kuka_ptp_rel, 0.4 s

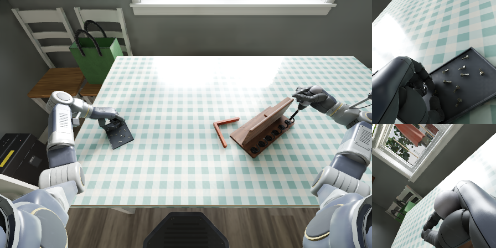R joints 54 53 -15 34 101 -87 -2, 579 -434 185, 20 98 0, 98 -20 -2, 0, tips 15 22 124, 21 28 115, 6 42 76, -10 38 75, -22 36 73. L joints 39 47 -20 49 58 -98 -78, 530 328 -2, -11 -16 -98, -48 87 -9, 4, tips 17 -33 104, 18 -60 108, 7 -44 74, -10 -40 66, -21 -39 60. Torso joints 504. Base. Head 0 53. Camera 107 -1 597, 60 0 -80, 0 -100 0

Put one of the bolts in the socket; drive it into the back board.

R: PTP_REL {A1 0.60, A2 -0.16, A3 0.08, A4 0.28, A5 -0.12, A6 -0.59, A7 0.10}
R: SET_index({index_x 0.1, index_y -1.2, index_z -1.2})
L: PTP_REL {A1 0.04, A2 -0.03, A3 0.01, A4 0.06, A5 0.01, A6 -0.04, A7 -0.01}
L: GRIP(6.1)
L: SET_thumb({thumb_x 0.8, thumb_y 1.4, thumb_z 0.2})
